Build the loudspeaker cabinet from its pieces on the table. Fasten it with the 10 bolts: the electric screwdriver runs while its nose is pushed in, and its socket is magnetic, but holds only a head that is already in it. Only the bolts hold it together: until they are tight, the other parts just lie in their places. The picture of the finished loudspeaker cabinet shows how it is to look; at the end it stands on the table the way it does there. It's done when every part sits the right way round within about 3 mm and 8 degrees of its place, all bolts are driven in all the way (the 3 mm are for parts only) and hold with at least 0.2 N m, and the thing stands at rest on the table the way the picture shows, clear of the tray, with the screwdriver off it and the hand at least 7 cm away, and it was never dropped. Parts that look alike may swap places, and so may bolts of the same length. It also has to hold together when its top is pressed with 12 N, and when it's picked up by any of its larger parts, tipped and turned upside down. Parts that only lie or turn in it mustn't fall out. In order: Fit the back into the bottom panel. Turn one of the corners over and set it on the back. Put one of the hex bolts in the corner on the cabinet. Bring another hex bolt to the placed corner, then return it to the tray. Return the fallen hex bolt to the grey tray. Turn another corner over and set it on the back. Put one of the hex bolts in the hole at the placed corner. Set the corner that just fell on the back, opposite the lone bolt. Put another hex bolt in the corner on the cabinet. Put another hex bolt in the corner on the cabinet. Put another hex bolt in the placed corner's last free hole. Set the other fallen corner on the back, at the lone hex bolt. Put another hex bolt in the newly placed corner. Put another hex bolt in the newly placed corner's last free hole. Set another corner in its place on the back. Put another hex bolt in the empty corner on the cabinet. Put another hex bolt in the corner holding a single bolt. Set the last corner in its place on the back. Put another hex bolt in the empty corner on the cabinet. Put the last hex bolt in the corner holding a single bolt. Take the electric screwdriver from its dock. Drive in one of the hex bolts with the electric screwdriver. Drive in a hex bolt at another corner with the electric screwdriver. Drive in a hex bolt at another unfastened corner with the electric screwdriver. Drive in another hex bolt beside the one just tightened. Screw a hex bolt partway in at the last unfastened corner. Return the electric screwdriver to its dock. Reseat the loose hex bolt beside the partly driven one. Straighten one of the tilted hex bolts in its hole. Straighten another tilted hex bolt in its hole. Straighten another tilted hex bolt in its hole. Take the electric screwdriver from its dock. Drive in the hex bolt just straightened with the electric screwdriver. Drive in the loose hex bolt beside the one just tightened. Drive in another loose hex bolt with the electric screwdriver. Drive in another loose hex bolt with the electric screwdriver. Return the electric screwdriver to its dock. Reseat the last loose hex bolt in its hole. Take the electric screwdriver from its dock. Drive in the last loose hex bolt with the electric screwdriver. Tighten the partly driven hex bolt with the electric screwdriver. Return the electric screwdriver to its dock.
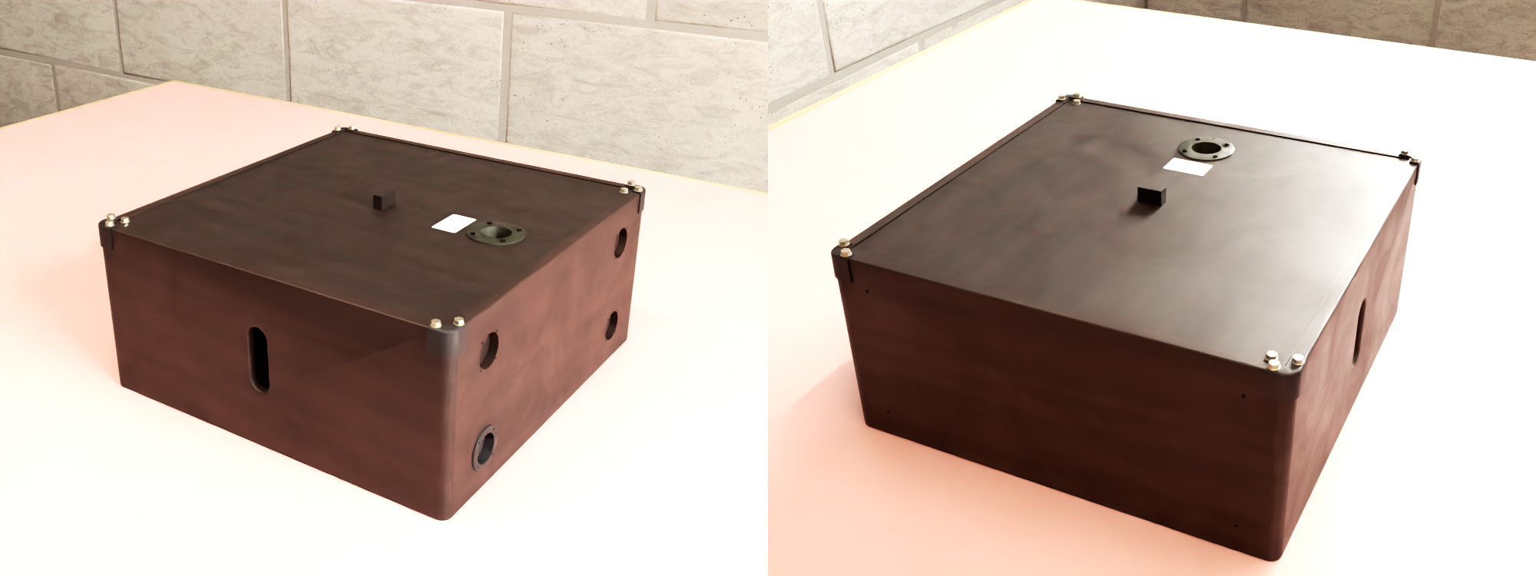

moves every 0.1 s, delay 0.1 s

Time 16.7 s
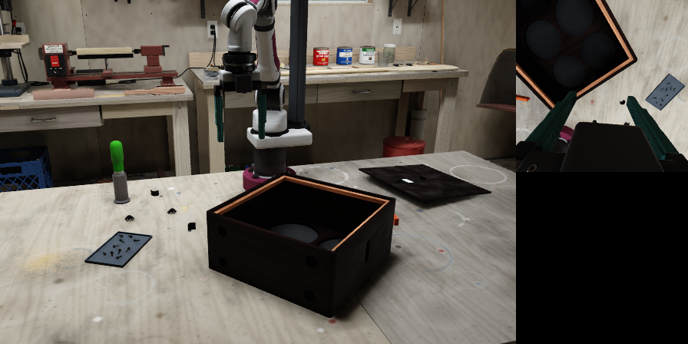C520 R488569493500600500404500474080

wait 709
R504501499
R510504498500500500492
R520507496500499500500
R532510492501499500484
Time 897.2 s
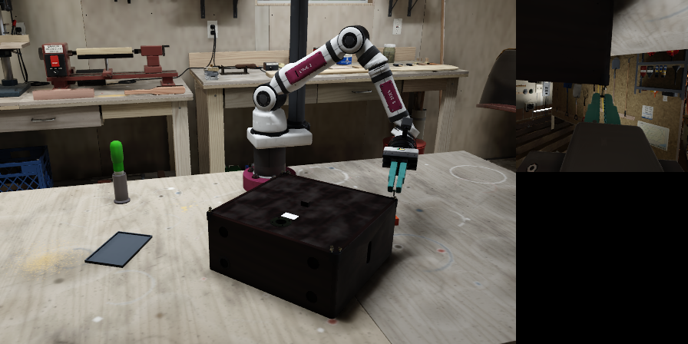C520 R573598491467528410594498465006

hold
R500501500
R500502500
R499502500
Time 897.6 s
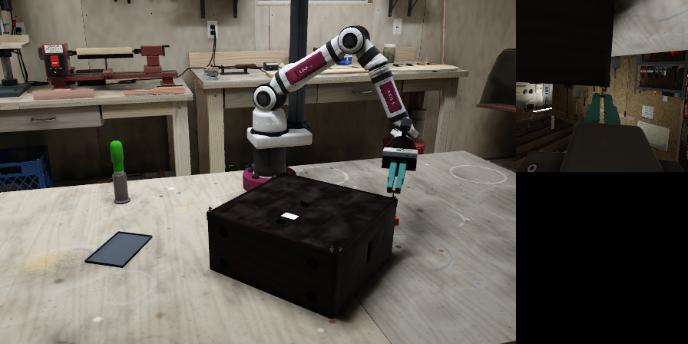C520 R573598491467528410594498465006

hold
R500500500
hold
hold
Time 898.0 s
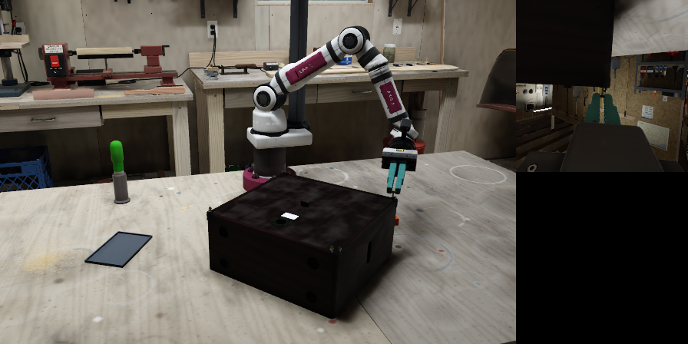C520 R573599491467528410594498465006

hold
hold
hold
hold
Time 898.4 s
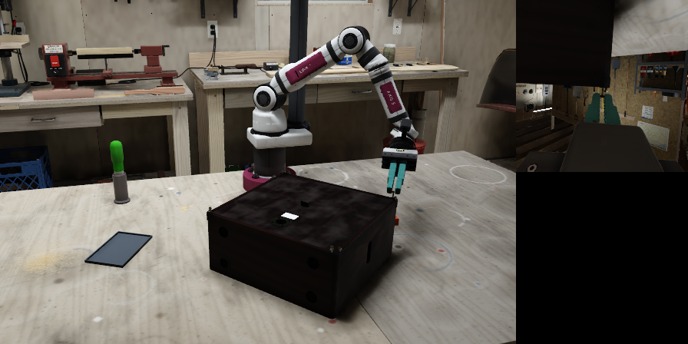C520 R573599491467528410594498465006

R499500499
hold
R500500499
R500500499
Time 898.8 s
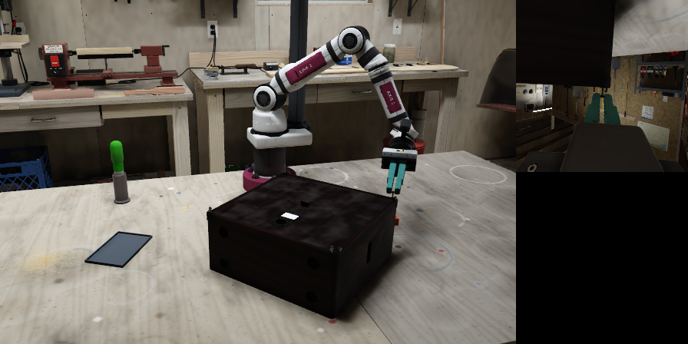C520 R573599491467528410594498465006

R499500499
hold
hold
R500501500
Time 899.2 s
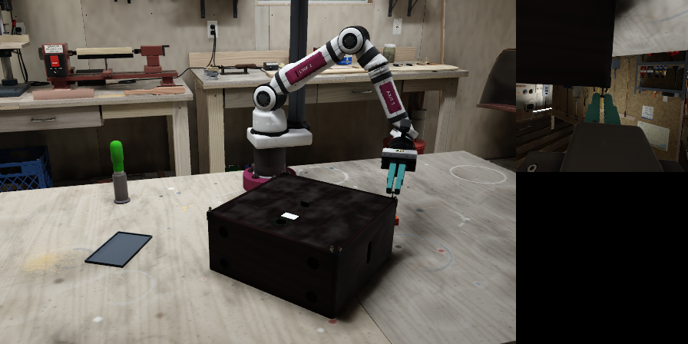C520 R572599491467528410594498465006

hold
R501501500
R501502500
R500503499
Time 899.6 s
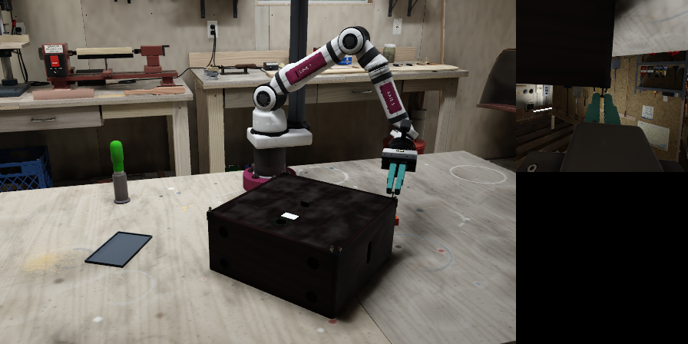C520 R573599491467528410594498465006

R500502499
R500502499
R499502499
R499502499
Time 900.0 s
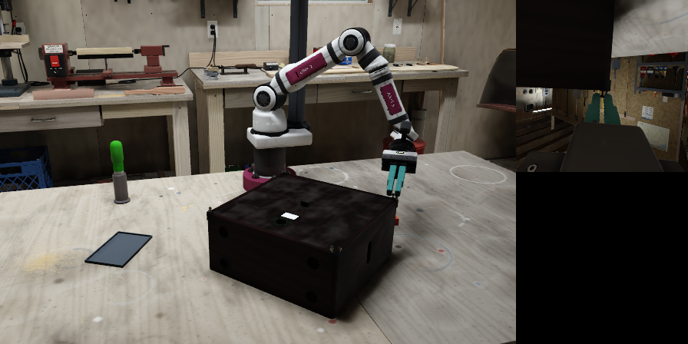C520 R573600491467528410594498465006

R499502499
hold
hold
hold
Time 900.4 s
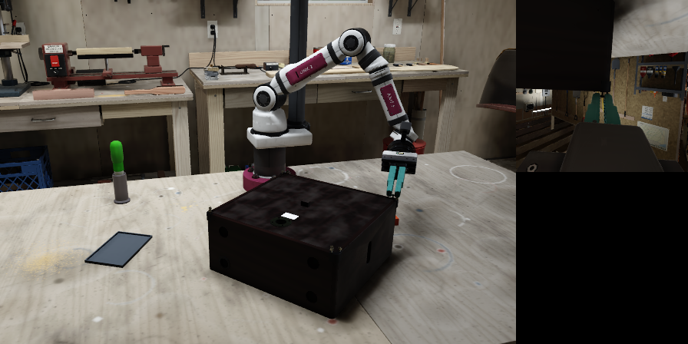C520 R573600491467528410594498465006

hold
hold
R499502499
hold
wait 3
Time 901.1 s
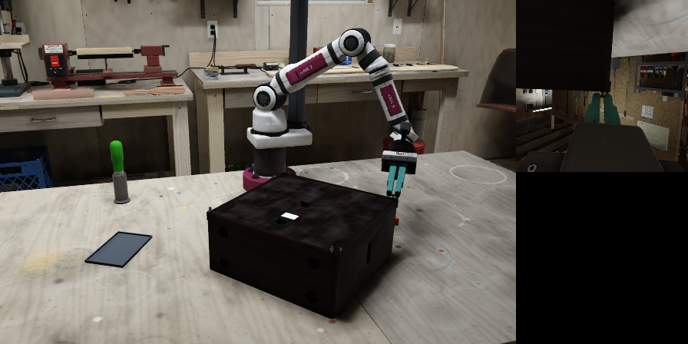C520 R573600491467527410594498465006

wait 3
R499501499
hold
R498501499
hold
hold
R499501500
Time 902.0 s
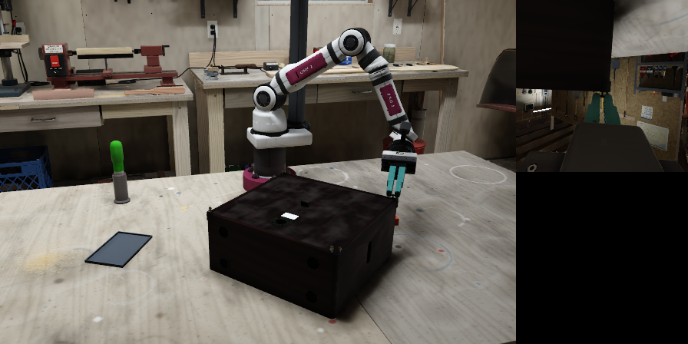C520 R573600491468528410594498466006

hold
hold
hold
hold
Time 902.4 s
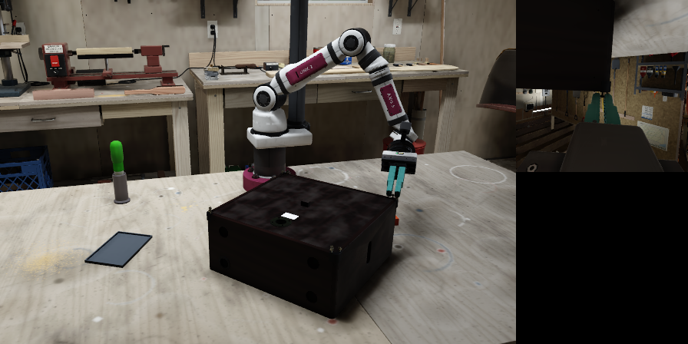C520 R573600491467528410594498465006

hold
R499502499
hold
hold
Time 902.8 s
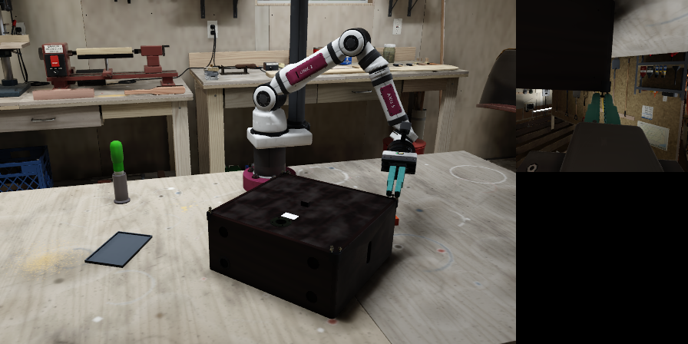C520 R573600491467527410594498465006

R500503500
hold
hold
hold
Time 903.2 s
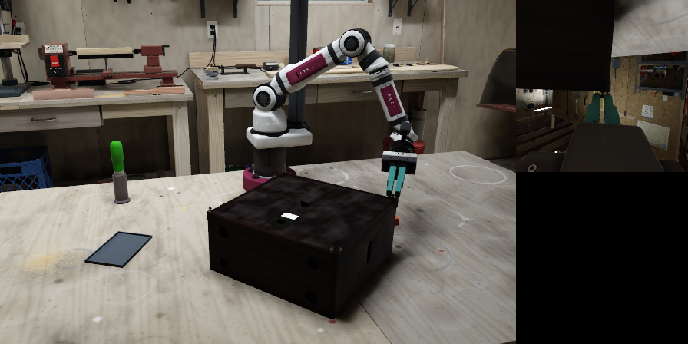C520 R573600491467527410594498465006

hold
hold
hold
R499502499
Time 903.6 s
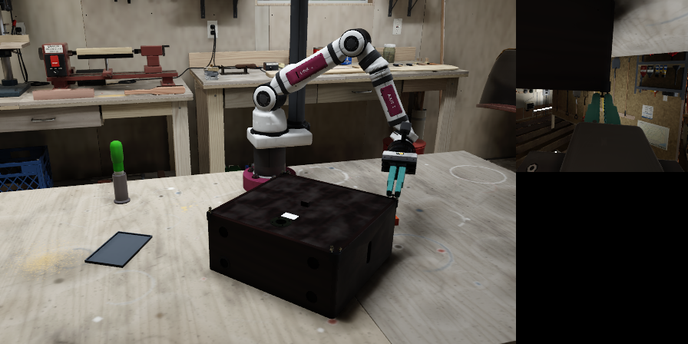C520 R573600491467527410594498465006

R499501499
R499500499500500500500
R499500500499500501500
R499500500497500502500
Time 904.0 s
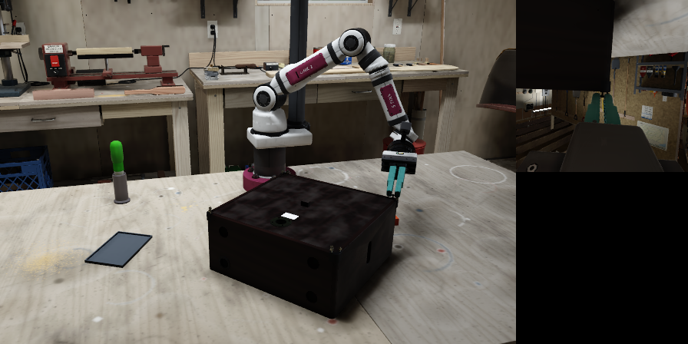C520 R573600491467527409594498466006

R499500500496500503500
R499500500496500503500
R499500500496500503500
R500500500496501503500
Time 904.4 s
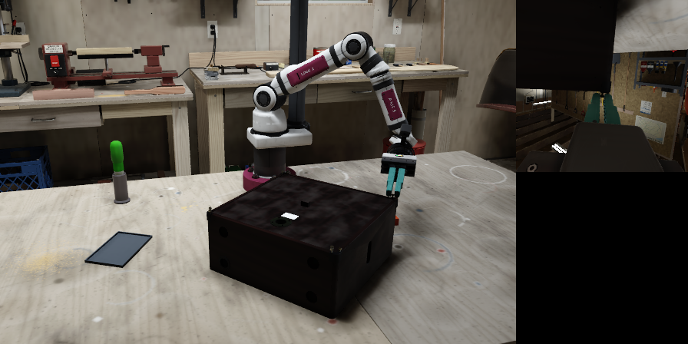C520 R573600491467521408594500466006

R500500500497501502500
R500501500498500501500
hold
R499502500
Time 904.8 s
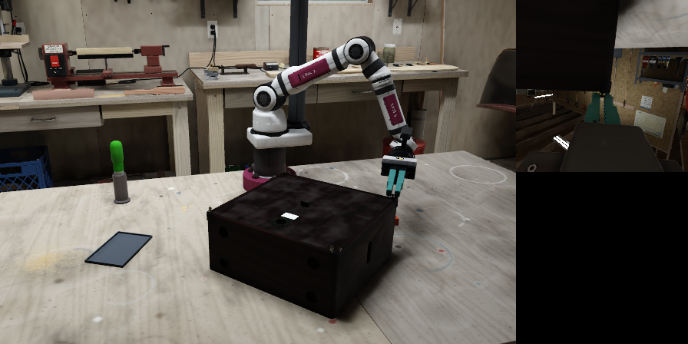C520 R573600491466516407594501465006

hold
hold
hold
hold
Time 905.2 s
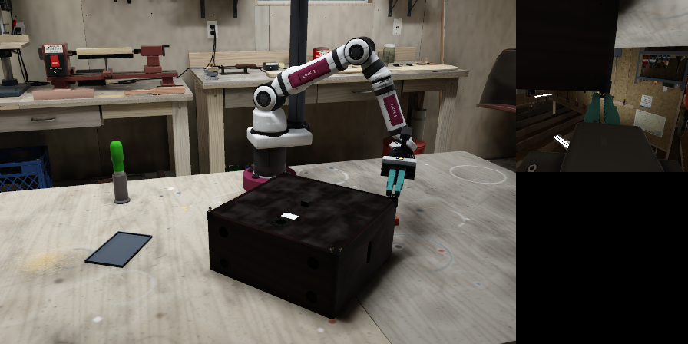C520 R573600491466516407594501466006

hold
hold
hold
R499500499
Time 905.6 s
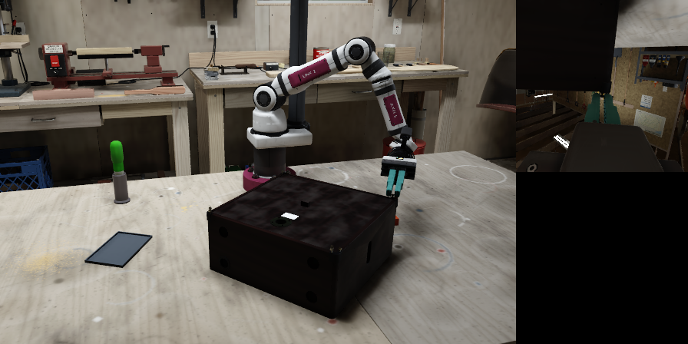C520 R573600491466516407594501466006

R499500500
R498499500
hold
R499501500
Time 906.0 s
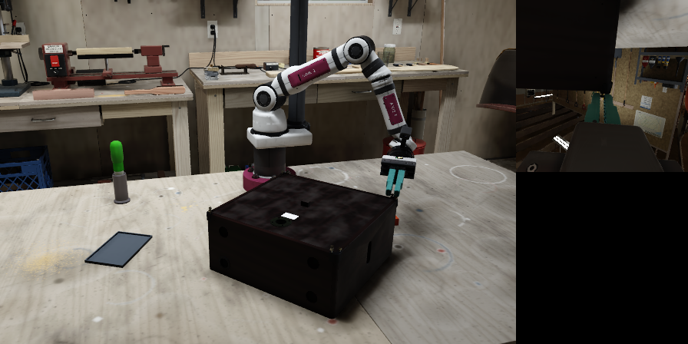C520 R572600491466516407594501466006

hold
R499502499
hold
hold
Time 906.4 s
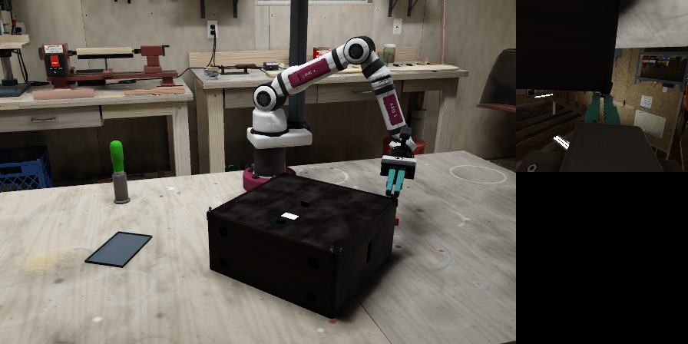C520 R572600491466516407594501466006

hold
hold
hold
hold
R499502499
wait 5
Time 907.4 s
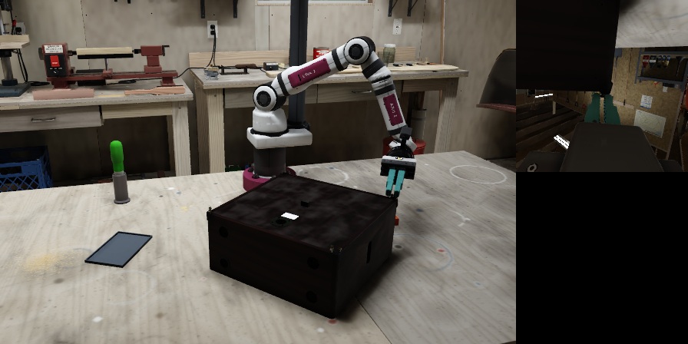C520 R572600491466516407594501465006

hold
hold
R499501499
hold
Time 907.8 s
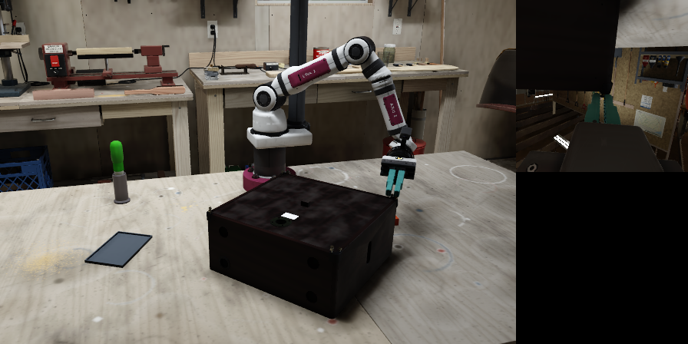C520 R572600491466516407594501465006

R498500499
hold
R498500500
R498501500
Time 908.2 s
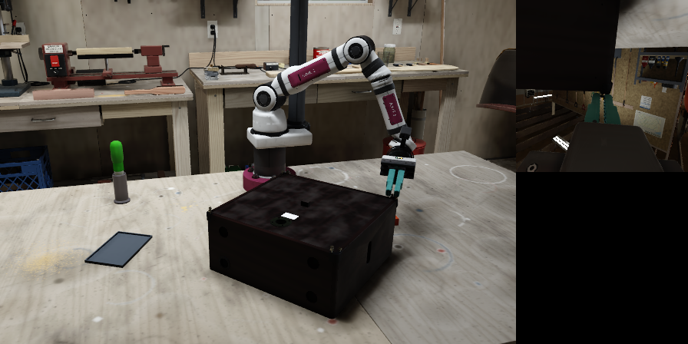C520 R572600491466516407594501466006

hold
R498502500
hold
R498503500
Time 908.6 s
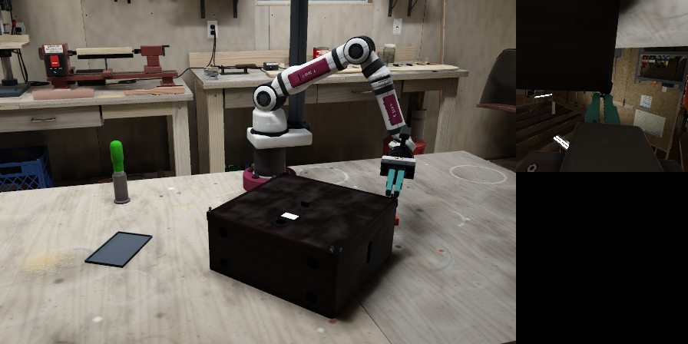C520 R572600491466516407594501466006

hold
hold
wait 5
R498502499
hold
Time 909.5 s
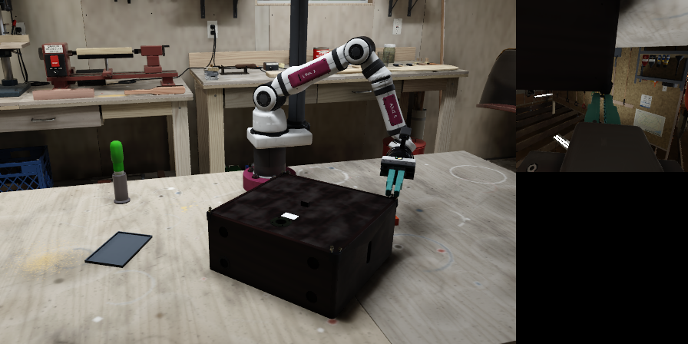C520 R572600491466515407594501466006

R498501499
R498500499502500500500
R499500499503500499500
R499500499503501498500
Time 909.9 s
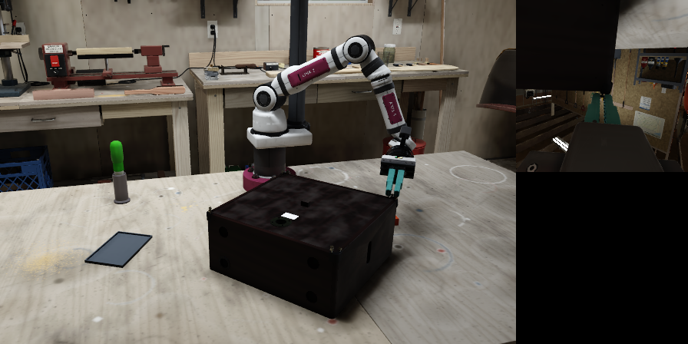C520 R572600491467518407594501466006

R499500499503501498500
R500500499503500498500
R500500499503500498500
R500500500503500498500
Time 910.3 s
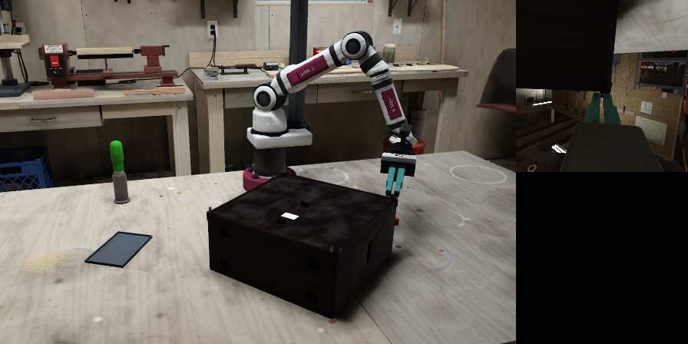C520 R572600491467523409594500466006

R501501500503500498500
R501501500503500498500
R501501500
hold
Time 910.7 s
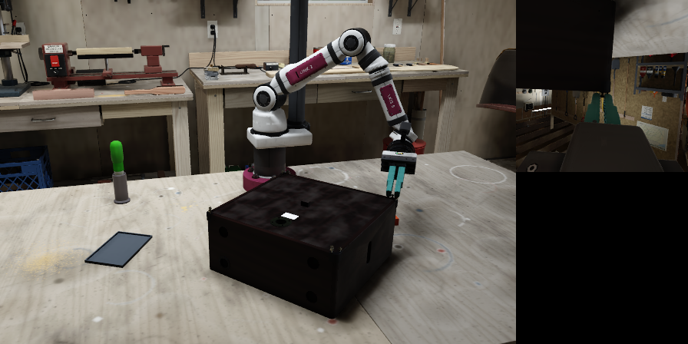C520 R572600491467528410594498466006

R501502500
R501502500500500500500
hold
hold
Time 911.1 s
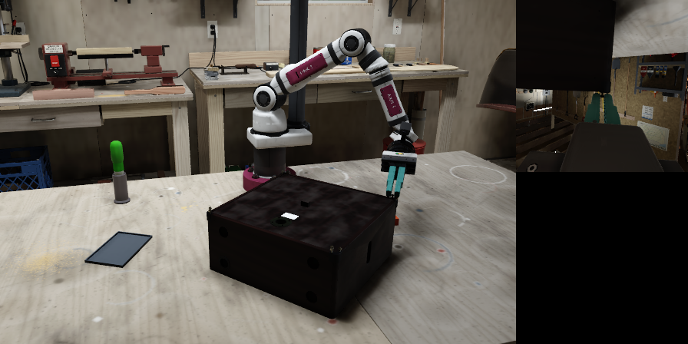C520 R572600491467527410594499465006

hold
hold
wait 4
R501502500500500500514
hold
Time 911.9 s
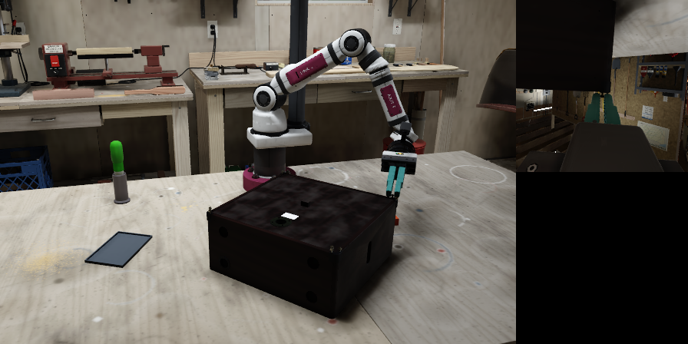C520 R572600491467527410594499465006

R501502500501499499505
hold
hold
hold
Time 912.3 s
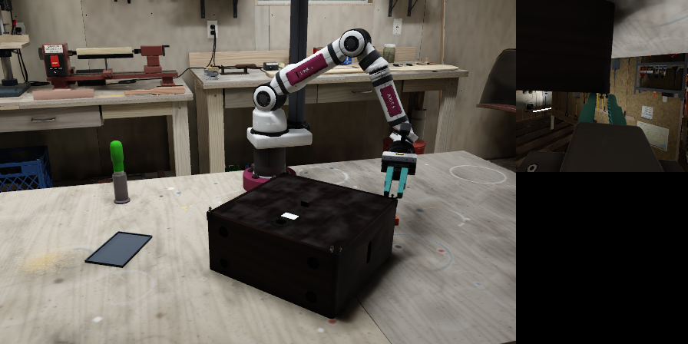C520 R573601491467528410594498465011

hold
hold
hold
hold
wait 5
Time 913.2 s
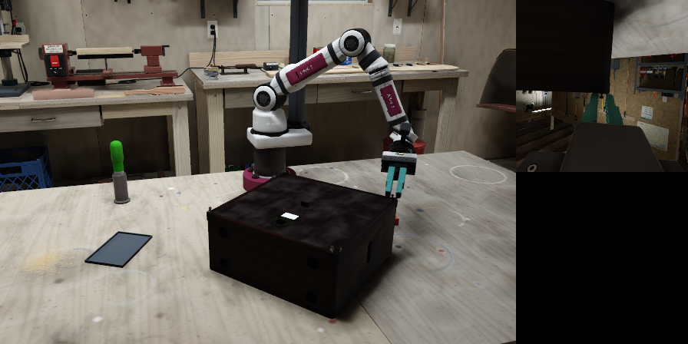C520 R573601491467528410594498466011

hold
hold
hold
hold
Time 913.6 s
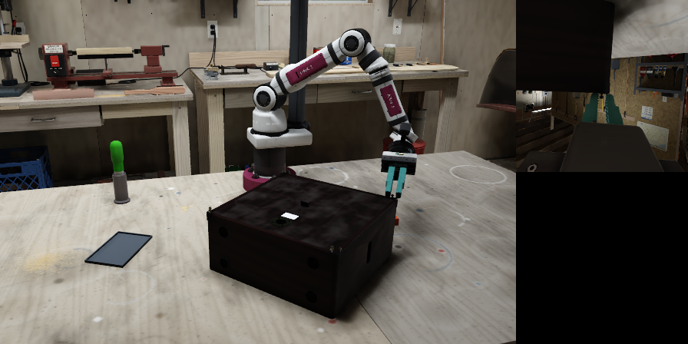C520 R573601491467528410594498466011

hold
hold
hold
hold
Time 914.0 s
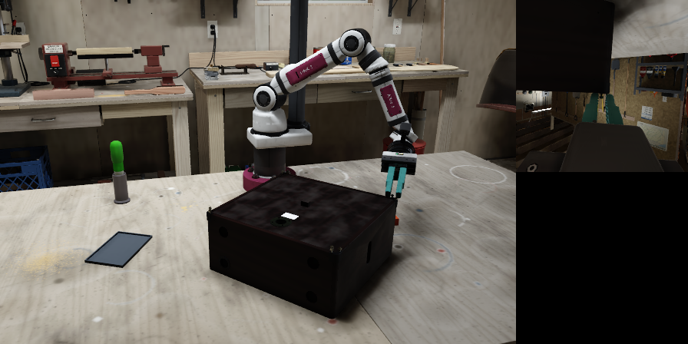C520 R573601491467528410594498466011

hold
hold
hold
hold
hold
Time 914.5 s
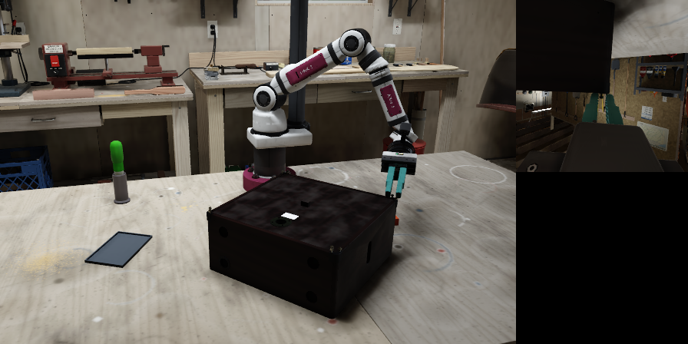C520 R573601491467528410594498466011

hold
hold
hold
hold
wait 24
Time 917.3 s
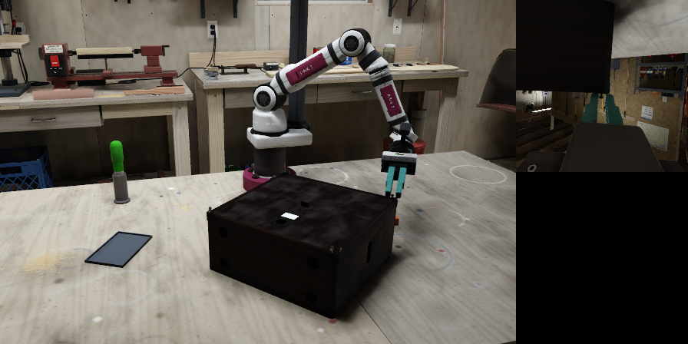C520 R573601491467528410594498466011

hold
R500498500
R500496501
R500491503
R500487504500500500504
R496485502499502498500
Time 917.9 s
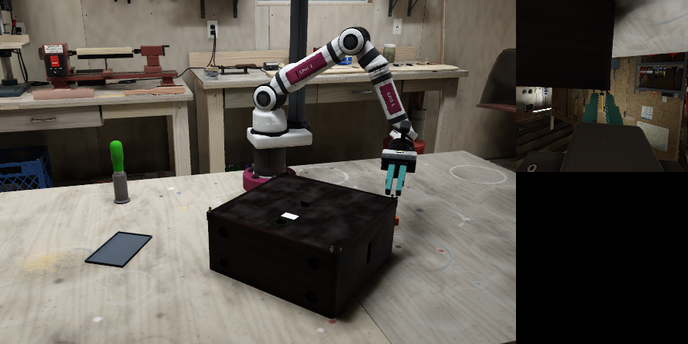C520 R573599492468528410594498466011

R490484498499505496505
R478486490498509491500
R466488483496513486505
R457491481495516483500
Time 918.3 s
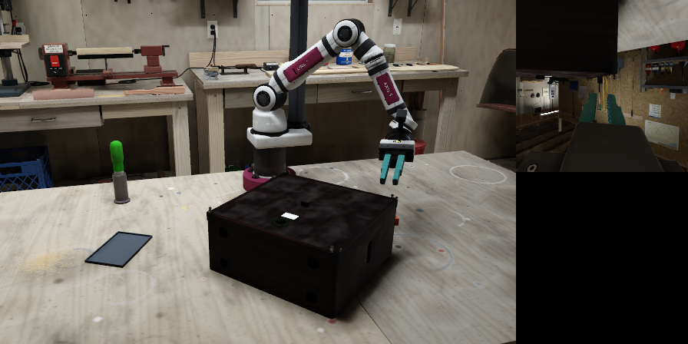C520 R568592490463529412591491459016

R452493482494518482505
R450493484492520481500
R449492485491520481505
R448493486491520482500
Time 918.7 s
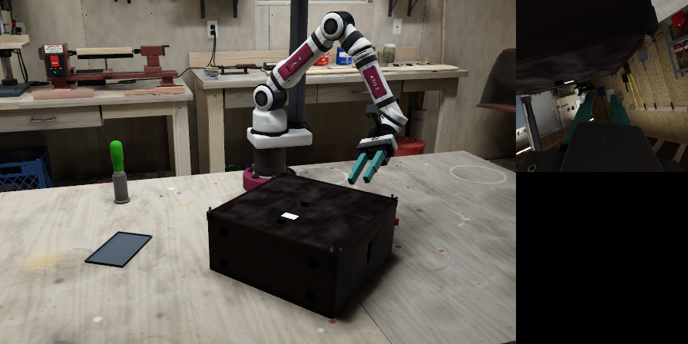C520 R548589482450534420571464440026

R448493488490521483505
R447493491489522483500
R445493493489521483505
R445495497488522484500
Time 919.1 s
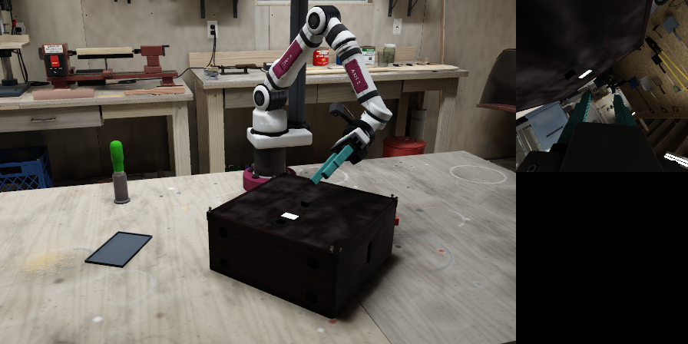C520 R525586477437538432538439430036

R445496502487522484505
R444497506486522485500
R441498508485523486500
R442498510485524486500
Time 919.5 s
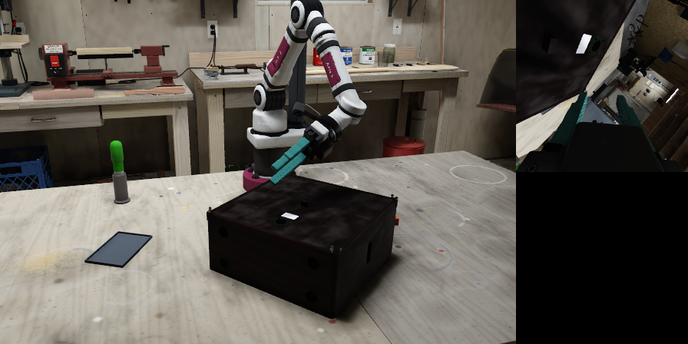C520 R501584477428544446499422438046

R446499513484524487500
R448501515484524488500
R447504516484525489505
R448505519483525490500
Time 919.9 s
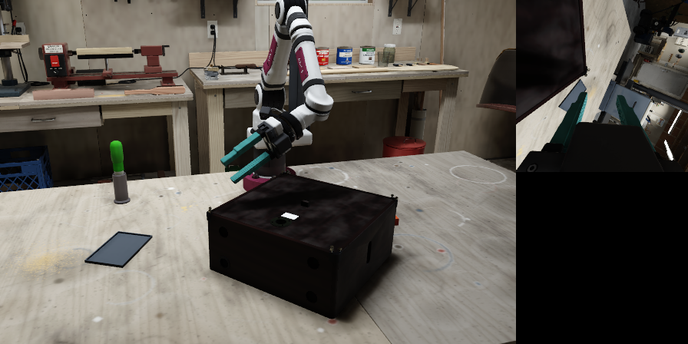C520 R477584482421549462464414464046

R450505521482525491500
R451505525482526491500
R453505527482526492497
R454507530482526493500
